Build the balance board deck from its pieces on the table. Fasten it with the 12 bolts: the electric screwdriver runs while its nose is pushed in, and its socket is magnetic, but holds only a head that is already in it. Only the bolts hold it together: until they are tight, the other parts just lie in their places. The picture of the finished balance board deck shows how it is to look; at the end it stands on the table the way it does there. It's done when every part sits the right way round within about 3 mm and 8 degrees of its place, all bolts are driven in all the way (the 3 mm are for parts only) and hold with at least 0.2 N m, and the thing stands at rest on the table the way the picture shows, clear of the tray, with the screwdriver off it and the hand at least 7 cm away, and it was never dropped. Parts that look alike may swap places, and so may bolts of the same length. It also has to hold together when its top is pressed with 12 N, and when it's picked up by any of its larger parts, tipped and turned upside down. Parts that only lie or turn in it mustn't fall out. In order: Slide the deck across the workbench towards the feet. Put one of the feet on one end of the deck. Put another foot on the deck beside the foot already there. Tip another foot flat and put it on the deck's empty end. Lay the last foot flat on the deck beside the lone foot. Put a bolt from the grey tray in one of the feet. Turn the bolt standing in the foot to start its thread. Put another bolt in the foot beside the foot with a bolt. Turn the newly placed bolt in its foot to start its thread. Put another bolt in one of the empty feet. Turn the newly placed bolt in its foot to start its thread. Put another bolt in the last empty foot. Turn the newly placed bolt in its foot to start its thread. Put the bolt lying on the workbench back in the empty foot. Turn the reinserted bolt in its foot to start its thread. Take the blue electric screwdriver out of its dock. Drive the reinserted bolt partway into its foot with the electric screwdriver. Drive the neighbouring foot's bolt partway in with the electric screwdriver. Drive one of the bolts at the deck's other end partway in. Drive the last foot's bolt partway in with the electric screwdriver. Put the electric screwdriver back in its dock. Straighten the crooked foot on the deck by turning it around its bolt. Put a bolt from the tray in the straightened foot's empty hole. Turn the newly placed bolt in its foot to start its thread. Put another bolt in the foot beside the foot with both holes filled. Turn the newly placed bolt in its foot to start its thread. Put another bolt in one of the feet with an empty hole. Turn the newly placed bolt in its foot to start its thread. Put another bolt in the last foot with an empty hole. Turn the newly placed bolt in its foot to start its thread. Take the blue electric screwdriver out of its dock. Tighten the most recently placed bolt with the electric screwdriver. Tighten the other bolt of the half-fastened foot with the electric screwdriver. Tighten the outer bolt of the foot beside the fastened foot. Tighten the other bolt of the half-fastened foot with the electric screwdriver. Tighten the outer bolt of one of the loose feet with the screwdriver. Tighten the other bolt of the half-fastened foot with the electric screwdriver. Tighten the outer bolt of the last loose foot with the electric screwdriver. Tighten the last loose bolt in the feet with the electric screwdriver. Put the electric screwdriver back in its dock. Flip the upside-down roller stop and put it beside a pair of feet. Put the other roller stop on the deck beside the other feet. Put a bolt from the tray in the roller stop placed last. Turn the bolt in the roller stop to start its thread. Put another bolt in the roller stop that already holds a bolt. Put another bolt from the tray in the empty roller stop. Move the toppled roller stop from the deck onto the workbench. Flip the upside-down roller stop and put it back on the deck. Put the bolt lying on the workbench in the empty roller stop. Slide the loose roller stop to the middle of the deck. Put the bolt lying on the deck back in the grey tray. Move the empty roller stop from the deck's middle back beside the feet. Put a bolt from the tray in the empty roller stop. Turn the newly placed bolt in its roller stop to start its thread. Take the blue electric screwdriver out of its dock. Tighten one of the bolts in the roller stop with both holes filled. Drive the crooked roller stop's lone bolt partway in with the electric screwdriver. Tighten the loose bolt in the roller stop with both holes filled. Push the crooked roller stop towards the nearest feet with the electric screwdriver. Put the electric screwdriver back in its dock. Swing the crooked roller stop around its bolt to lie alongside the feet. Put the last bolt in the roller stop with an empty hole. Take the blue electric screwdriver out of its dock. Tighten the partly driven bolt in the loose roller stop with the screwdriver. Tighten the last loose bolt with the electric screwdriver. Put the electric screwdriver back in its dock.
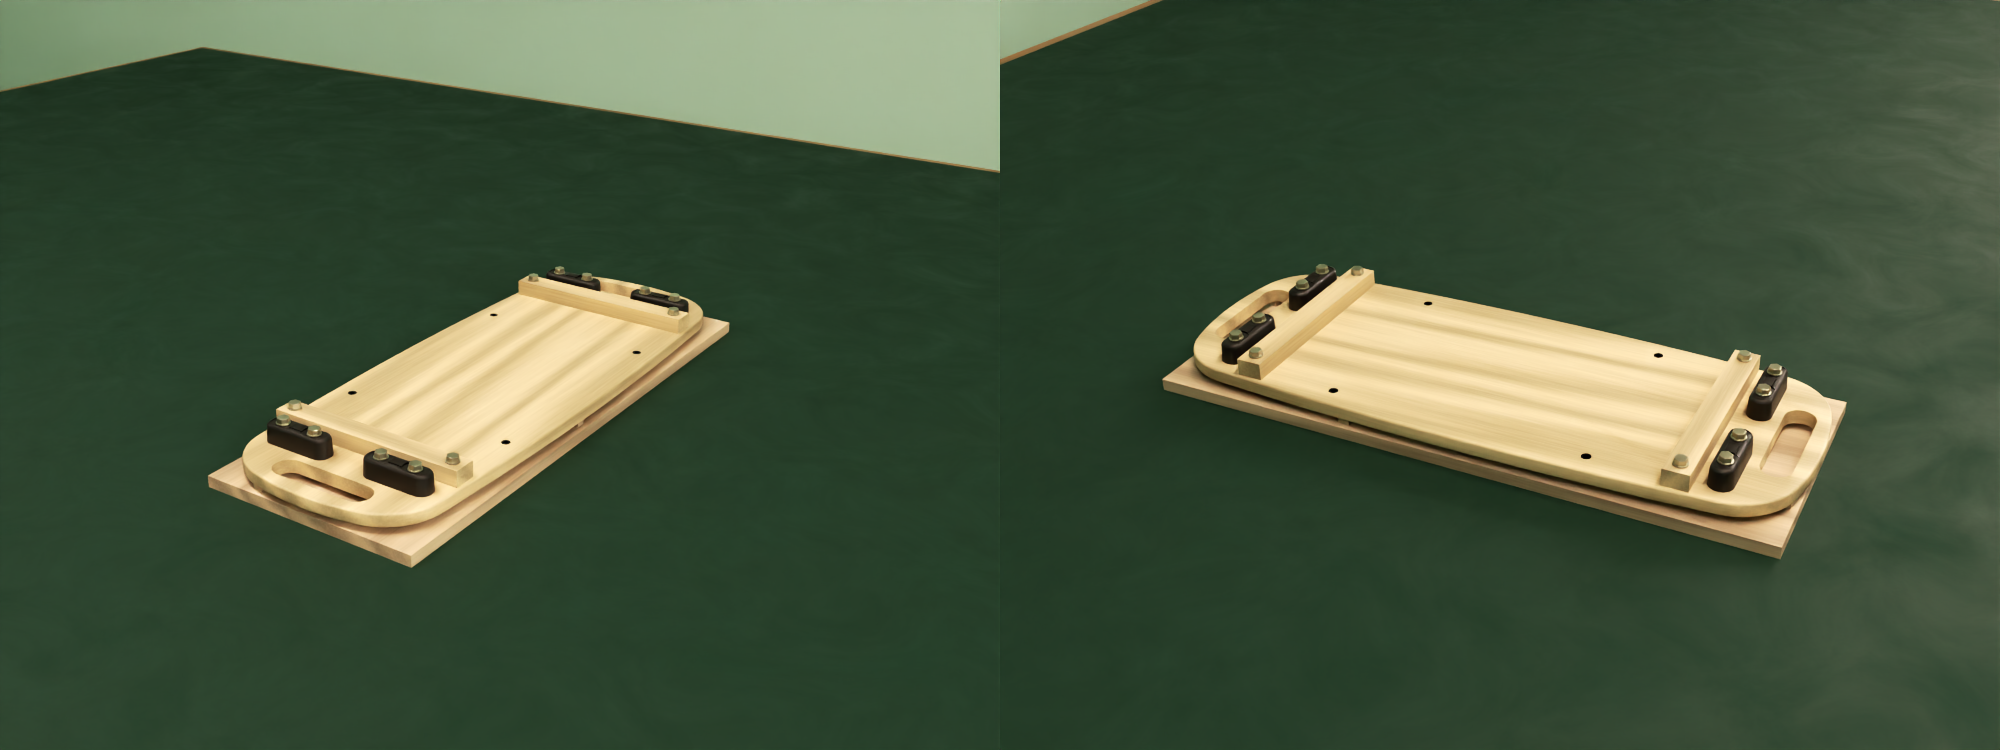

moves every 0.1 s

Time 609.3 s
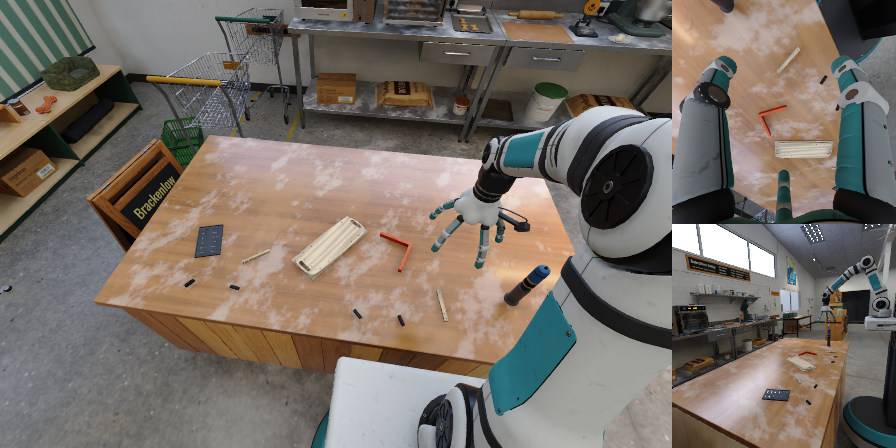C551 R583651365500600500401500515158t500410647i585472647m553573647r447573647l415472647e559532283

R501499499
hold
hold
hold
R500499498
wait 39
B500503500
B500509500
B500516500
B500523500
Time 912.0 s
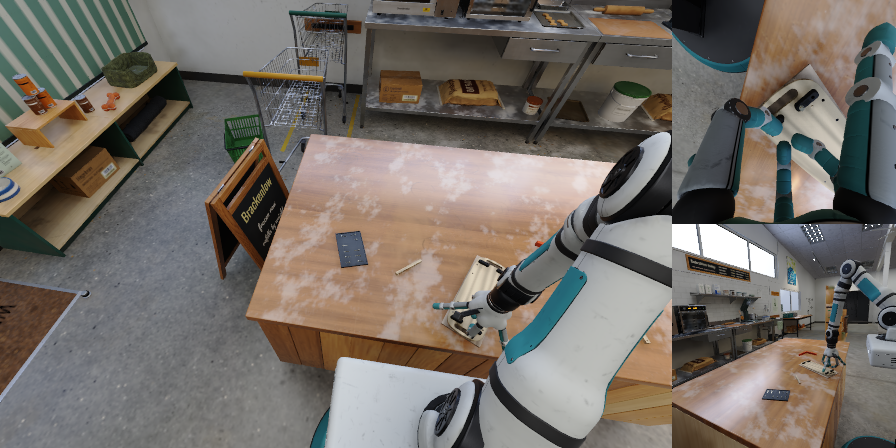C551 R600709328498600502557500582017t500483633i610465632m510514632r490513633l390465632e584549302

R499498501501450499500
R499498501500450499500
R499498501500449499500
R499498501501449499500
R499498501501450499500
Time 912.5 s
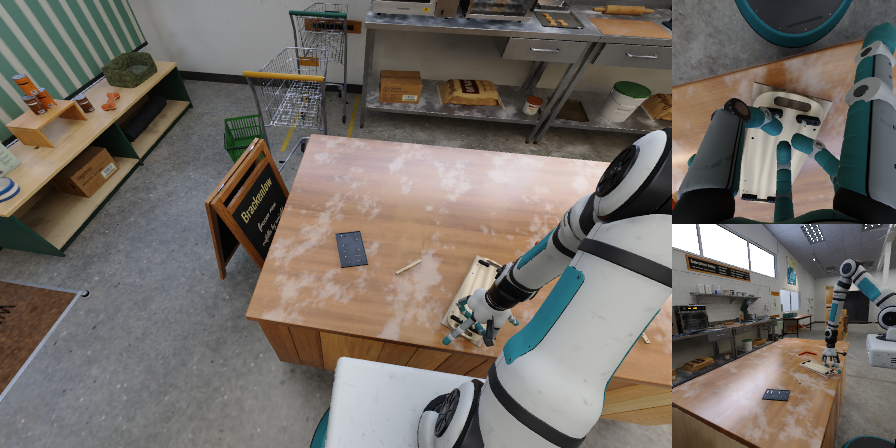C551 R600709328498600501475498597017t500483633i610465632m510514632r490513633l390465632e583549302

R499498501500450499500
R499497501500449499500
R498497501500449499500
R498498501500452499500
R499499501500457499500
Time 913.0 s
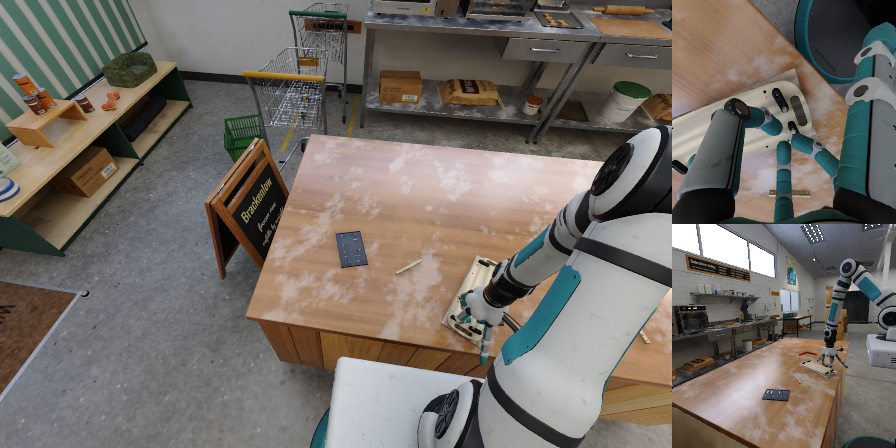C551 R599708330500600500405500530017t500483633i610465632m510514632r490513633l390465632e582548302

R500498500500467500500
R500498499500478500500
R500499499500488500500
hold
hold
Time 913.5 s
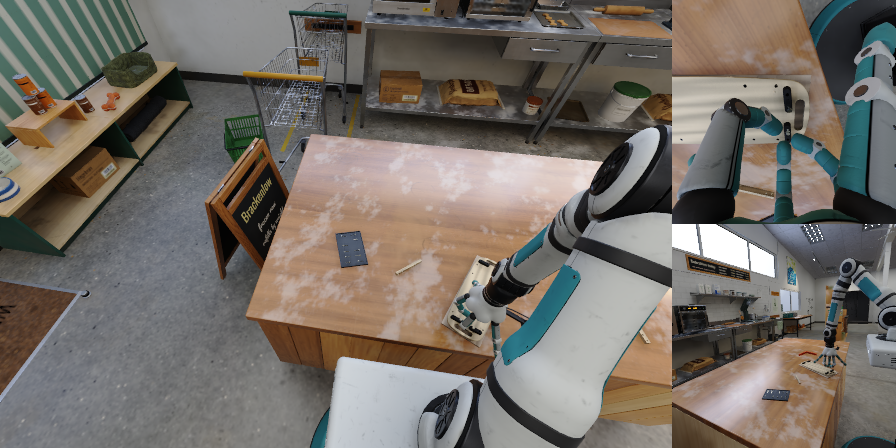C551 R599708330500600500400500501017t500483633i610465632m510514632r490513633l390465632e581548303

hold
hold
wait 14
R501501497501508500500t500501500i502499498m500499500l498499498
R503505493502523502500
R505509489502533503500
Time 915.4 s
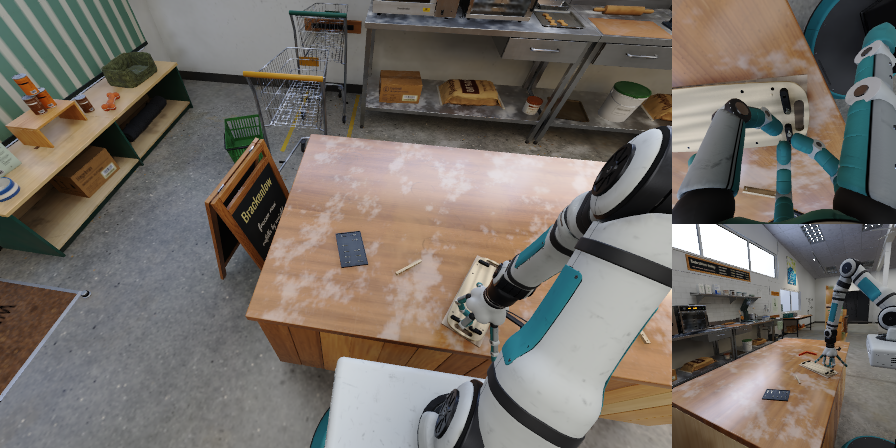C551 R600709329499600501401499517016t500484633i610464632m510513632r490513633l391464633e583549302

R506510489501535503500i504499496l496499496
R504509492500527503500
R502508496500514501500
R500506498l497499498
R500502499500501500500
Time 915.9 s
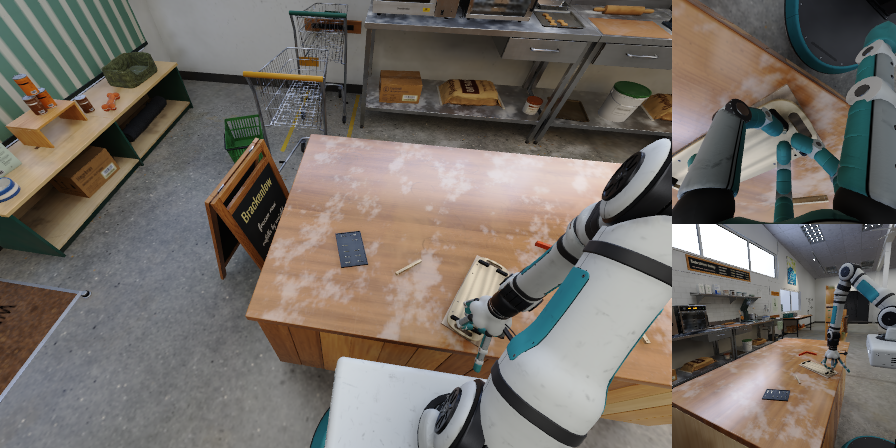C551 R601714326496600503416495553016t500484632i611464631m510513632r490513633l390464632e588552303

Rl497499497
R500499499
hold
hold
R500500499
R500502499
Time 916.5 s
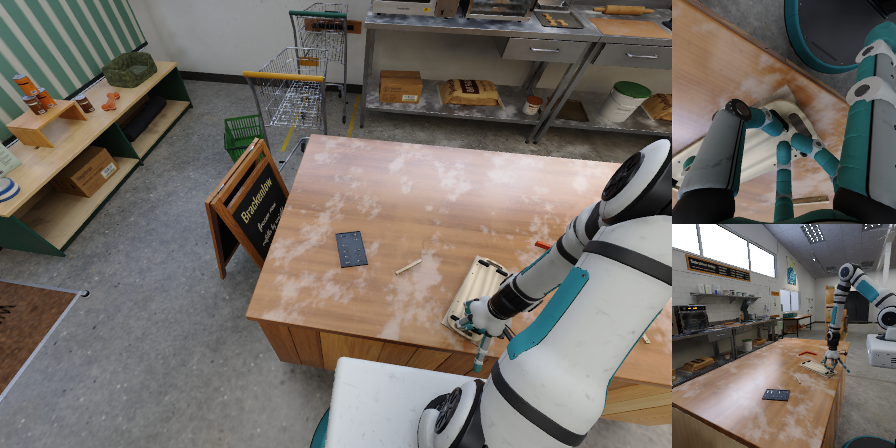C551 R601714326496600503416495554016t500484632i611464631m510513632r490513633l387463629e588552303

R500504499501499500500
R500504499
R500503498
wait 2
Ri502499498
Rt500504500m497497500r502497500
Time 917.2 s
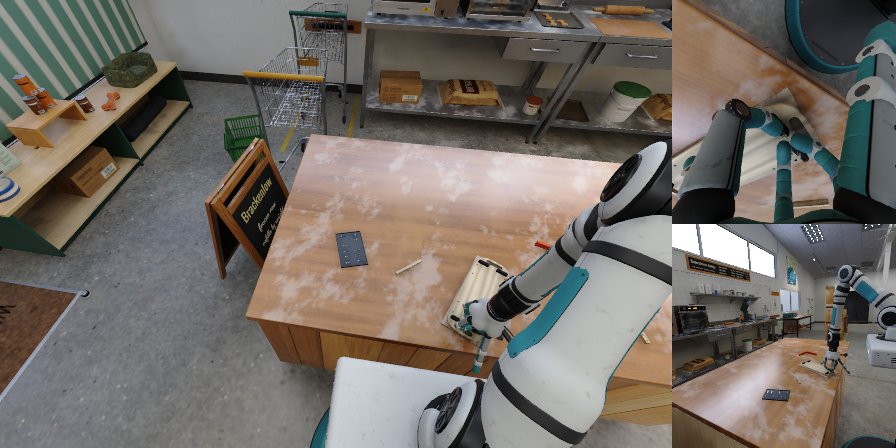C551 R601716325496600504415495553016t500484632i611464631m510513632r490513633l387463629e589554304

Rt500505500r503496500
Rt500505500m497496500r503496500
Rt500505500m497496500r503496500
Rt500505500m497496500r503496500
Rt500505500m497496500r503496500
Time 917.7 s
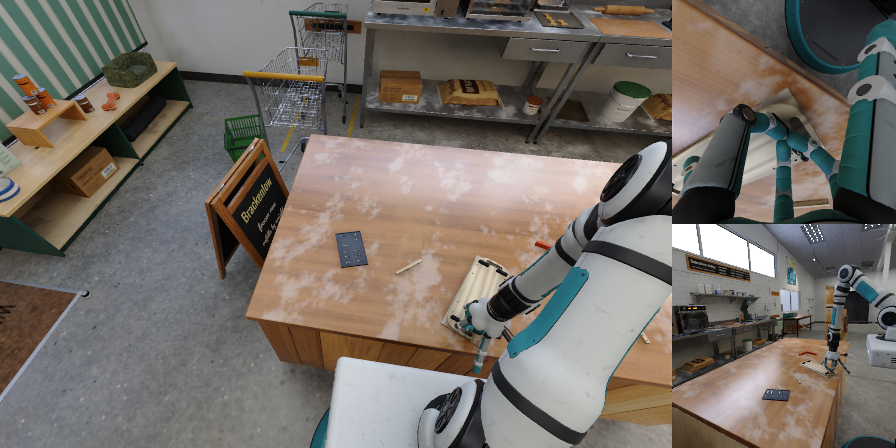C551 R601716325496600504415495553004t500491633i611464631m507508633r493508634l387463629e589554304

Rt500501499m499499499r501499499
Ri499500500m498499497r502499497l503501503
Ri499500501m498499497l505501504
Ri498500501
Rm499500500r501499499
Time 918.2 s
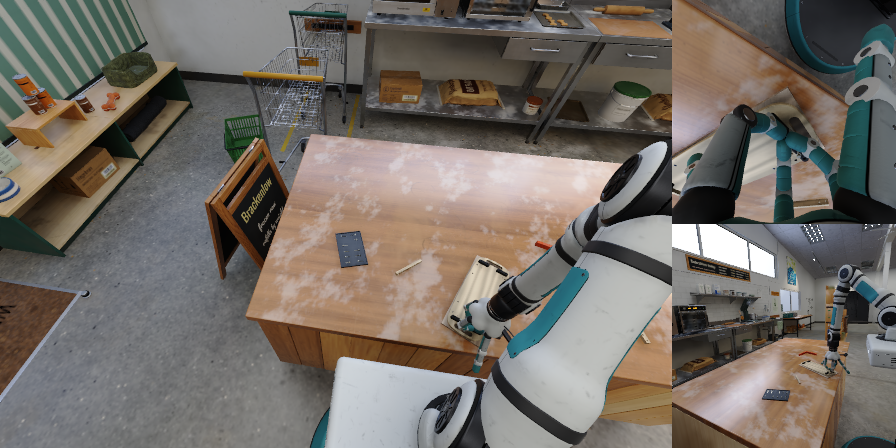C551 R601716325496600504415495553003t500491633i609464633m506508632r494508633l391464633e589554304

Rl503501502
Ri497501502
hold
Rr500499499
hold
R500500500
